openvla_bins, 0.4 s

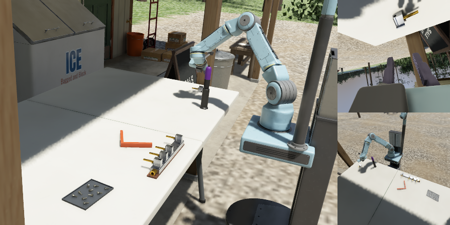R 213 -242 2272, 27 47 84, -85 -30 44, 38. Base. Camera 720, 9 -93 -36

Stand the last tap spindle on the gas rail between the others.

127 173 164 152 108 101 135 128 128 128
